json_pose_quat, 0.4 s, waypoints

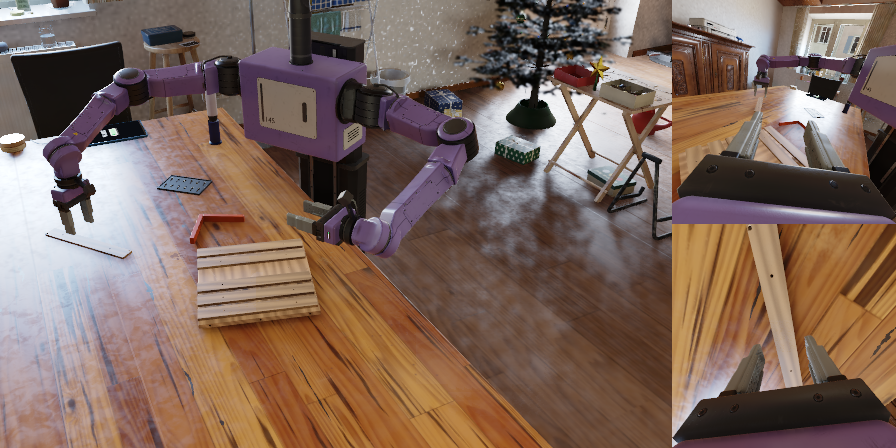R 608 -367 63, 0 0 -100, 99 11 0, 58. L 470 272 219, 0 -100 0, -100 0 0, 59. Base. Camera 1552 1026 987, -73 -44 -52, -52 86 0
{"right": {"position": [0.608, -0.367, 0.063], "rotation": [0.002, -0.668, -0.744, 0.000], "gripper": 0.058}, "left": {"position": [0.470, 0.272, 0.219], "rotation": [0.500, 0.501, -0.500, 0.499], "gripper": 0.059}, "base": [0.000, 0.000, 0.000]}

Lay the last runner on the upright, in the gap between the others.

{"right": {"position": [0.609, -0.384, 0.010], "rotation": [-0.003, -0.668, -0.744, 0.000], "gripper": 0.053}}
